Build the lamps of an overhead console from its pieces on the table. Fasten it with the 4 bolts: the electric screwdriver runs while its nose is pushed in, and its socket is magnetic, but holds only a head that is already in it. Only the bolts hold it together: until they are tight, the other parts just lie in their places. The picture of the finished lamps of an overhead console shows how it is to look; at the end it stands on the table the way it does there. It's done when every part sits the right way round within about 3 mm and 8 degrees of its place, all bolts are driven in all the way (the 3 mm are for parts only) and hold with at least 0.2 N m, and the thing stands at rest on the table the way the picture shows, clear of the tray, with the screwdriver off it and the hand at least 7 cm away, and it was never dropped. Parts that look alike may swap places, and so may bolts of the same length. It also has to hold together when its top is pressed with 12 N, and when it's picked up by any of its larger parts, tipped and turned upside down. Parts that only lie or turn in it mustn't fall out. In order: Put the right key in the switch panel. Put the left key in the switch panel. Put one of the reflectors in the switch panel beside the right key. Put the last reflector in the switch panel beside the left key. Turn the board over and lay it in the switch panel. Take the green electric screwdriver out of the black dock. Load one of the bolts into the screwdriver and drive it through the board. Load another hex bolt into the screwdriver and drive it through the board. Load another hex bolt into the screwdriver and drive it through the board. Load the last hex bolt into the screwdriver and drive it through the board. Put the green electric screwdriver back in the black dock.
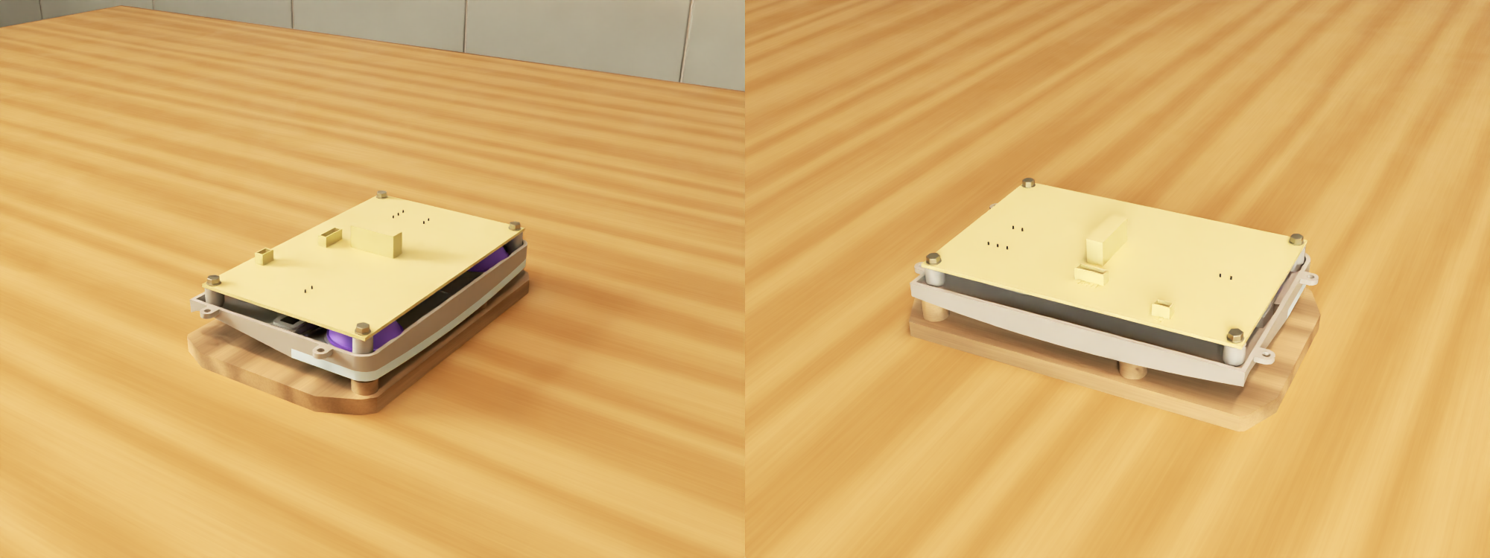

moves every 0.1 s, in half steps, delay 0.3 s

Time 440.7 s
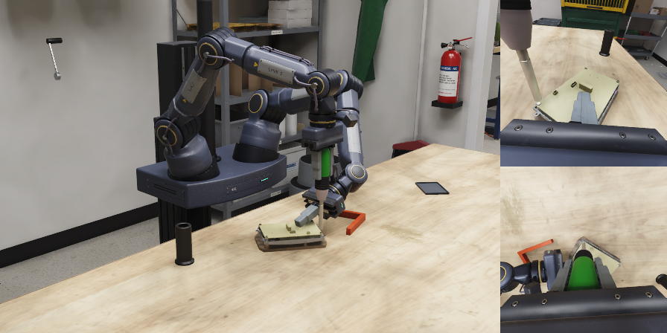C516 R545607616503600498433500426035e478532658 L530644627431535437433500574000e570569720

R410464477500494500500 L501448509501502496500
R398480475500494500500 L512442529499506487500
R401486474500494500500 L529458557498514473500
R401486474500494500500 L544470578498522462500
R404486477500494500500 L550478586499526459500
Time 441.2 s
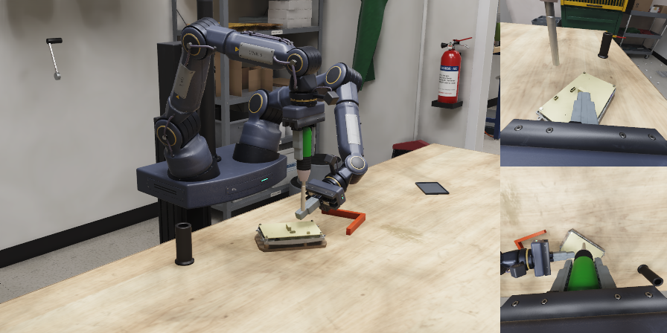C516 R531595612503600498435500424035e468526659 L531638628431538438433500574000e568563722

R400486475499494502500 L553480590497526458500
R402486476499494502500 L552482592497526458500
R401486474500494500500 L556484593497526458500
R399486473500494500500 L556484591499526459500
R401486474500494500500 L555484589501528460500
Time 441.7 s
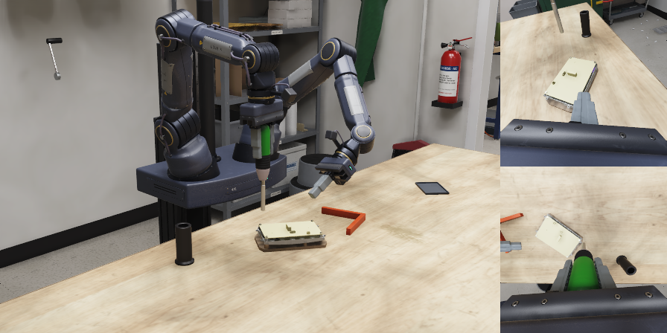C516 R506592605503600498439500421035e451521662 L542631648436558449452521585000e565545733

R402486476 L555484589501530460508
R402486476500496500500 L554482590502532462500
R400484475499494502500 L555482595504532463517
R410486477499494502500 L556480593505532465500
R425488483500496500500 L556480593507534466512
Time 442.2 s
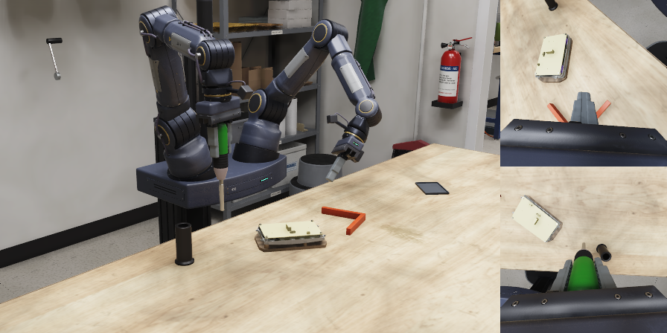C516 R480589598503600498443501418035e439519665 L556627670451578462483534592000e560532746

R445490487500496500500 L556482593509536467500
R462490492 L556480593509536467511
R482494497 L556478593510538470500
R493496502 L556478593512538470511
L556478591512538470500
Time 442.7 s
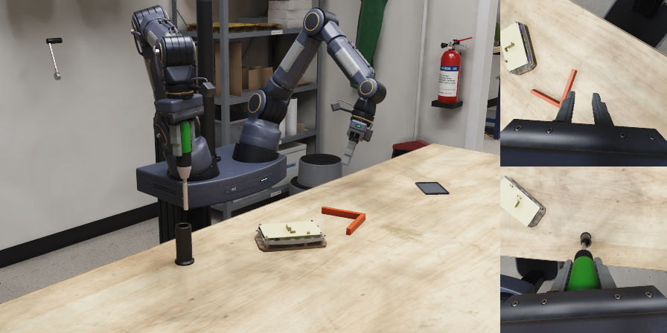C516 R461587592503600499447501415035e433518667 L570622694468592478521529593035e554523759

R499496502 L557478589512536470507
L552480581512534475500
L545482572511530477500
L532488554507522481500
L521490534504514489500
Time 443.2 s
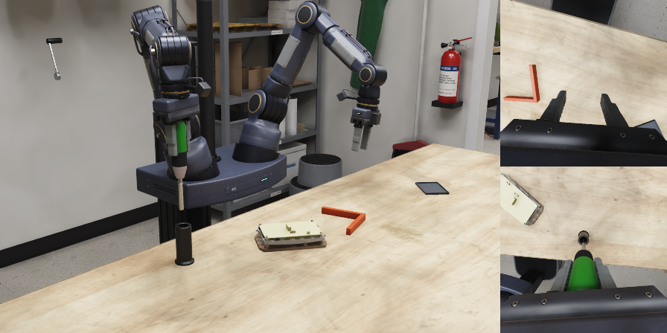C516 R459587592503600499447500415035e433518667 L585616716488599494556511582058e548518771

L512494518502506494500
L505498509501502496505
hold
L499498502500500500500
hold
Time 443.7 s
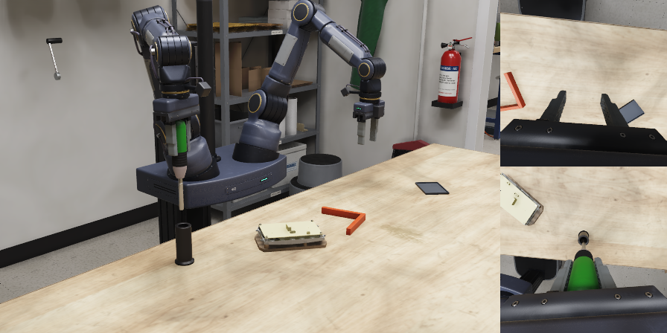C516 R459587592503600499447500415035e433518667 L591614726499600500567501574058e545517777

L499500502500500500497
hold
hold
hold
hold
hold
